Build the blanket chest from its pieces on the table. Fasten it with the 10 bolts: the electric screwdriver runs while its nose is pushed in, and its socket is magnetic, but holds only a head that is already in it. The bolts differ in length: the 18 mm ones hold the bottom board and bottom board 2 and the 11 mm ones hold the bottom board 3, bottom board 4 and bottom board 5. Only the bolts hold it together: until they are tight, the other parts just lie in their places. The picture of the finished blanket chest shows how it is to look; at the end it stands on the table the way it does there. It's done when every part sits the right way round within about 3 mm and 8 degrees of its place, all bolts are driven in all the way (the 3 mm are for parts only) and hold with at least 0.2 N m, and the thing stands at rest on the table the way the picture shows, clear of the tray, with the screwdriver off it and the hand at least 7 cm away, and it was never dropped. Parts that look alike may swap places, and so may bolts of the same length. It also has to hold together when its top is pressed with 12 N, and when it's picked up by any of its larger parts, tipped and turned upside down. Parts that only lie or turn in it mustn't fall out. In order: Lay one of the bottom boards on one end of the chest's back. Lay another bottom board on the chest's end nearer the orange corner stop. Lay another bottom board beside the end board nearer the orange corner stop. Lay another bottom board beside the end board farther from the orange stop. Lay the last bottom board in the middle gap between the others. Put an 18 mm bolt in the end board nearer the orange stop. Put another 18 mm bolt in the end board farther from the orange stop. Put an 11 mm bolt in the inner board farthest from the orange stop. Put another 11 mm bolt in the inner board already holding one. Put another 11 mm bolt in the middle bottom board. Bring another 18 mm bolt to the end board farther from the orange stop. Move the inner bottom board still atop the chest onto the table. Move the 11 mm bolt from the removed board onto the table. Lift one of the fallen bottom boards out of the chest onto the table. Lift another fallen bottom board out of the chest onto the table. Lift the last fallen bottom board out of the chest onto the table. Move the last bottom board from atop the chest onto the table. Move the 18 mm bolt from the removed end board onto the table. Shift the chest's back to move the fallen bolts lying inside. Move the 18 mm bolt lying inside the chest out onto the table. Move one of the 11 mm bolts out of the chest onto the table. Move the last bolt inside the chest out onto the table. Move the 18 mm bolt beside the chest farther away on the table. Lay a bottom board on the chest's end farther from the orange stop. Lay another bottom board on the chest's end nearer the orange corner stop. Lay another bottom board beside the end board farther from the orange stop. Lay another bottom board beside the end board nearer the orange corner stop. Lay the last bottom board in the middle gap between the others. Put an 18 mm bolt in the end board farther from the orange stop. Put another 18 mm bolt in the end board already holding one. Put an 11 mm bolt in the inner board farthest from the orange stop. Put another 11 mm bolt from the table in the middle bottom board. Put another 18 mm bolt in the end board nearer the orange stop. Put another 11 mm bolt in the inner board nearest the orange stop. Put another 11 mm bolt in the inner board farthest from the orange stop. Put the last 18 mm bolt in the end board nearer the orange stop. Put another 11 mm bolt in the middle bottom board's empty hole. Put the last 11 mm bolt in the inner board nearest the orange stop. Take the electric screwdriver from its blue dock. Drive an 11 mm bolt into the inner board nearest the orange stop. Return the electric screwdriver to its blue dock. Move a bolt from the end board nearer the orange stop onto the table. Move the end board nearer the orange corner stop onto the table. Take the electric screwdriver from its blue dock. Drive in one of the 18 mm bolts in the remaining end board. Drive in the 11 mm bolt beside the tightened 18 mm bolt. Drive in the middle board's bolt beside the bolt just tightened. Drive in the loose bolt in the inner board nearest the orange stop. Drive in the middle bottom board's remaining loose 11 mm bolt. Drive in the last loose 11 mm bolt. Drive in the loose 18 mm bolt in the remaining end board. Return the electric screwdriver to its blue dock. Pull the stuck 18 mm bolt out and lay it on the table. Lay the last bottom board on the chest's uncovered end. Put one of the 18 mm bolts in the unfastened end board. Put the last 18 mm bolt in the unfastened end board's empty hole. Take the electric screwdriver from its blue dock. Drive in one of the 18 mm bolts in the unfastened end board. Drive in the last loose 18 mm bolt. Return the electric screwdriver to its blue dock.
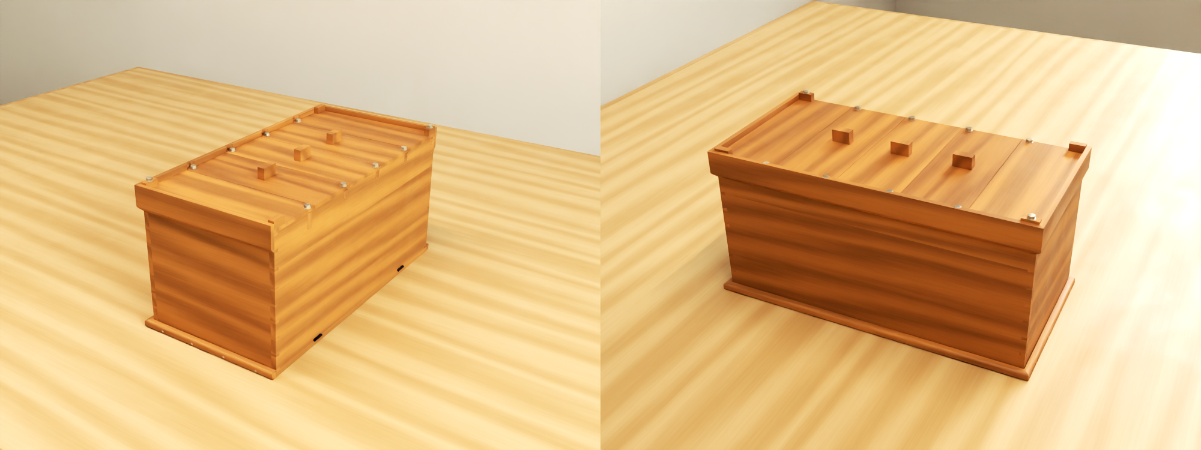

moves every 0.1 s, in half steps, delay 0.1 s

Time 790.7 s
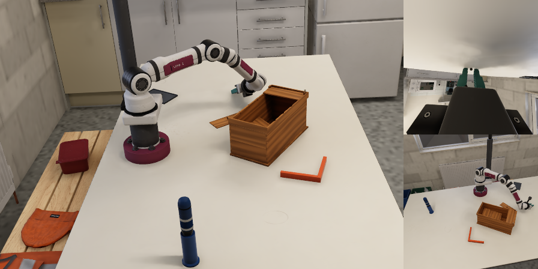C529 R519742772466550580408500461014

R498488500500500498520
R500480494501496490500
R499472488503492480500
R501468482504488468500
R503466476504482458500
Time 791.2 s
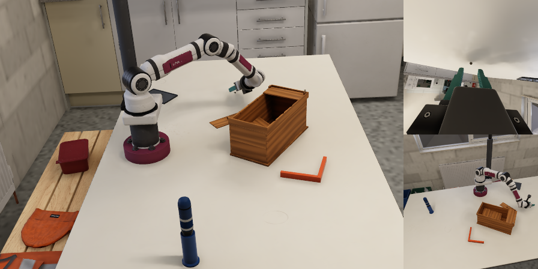C529 R519737770469552579410510458034

R506468468503476452500
R508470462501474448500
R508470458501472446500
R509466451499470446500
R511464447497468446500
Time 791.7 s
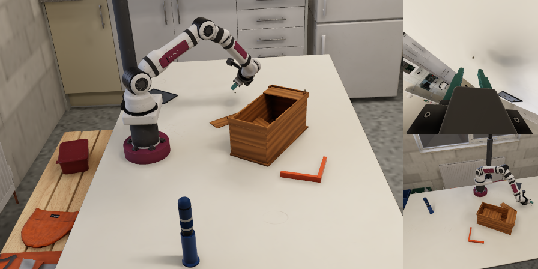C529 R520729760479562575434548442034

R511462443497468448500
R511462441495466450500
R511462441493464450500
R512464435491462450500
R514466427489462453500
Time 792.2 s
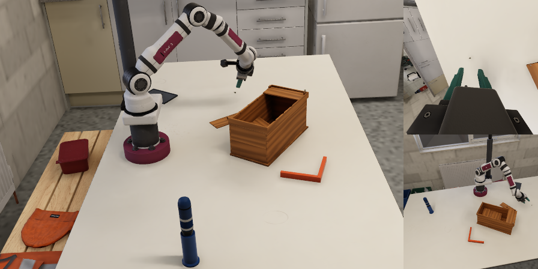C529 R523720745489572568482566427034

R512466423488460455500
R508464423486458457500
R508462423486458459500
R510464423484456459500
R512466421484454461500
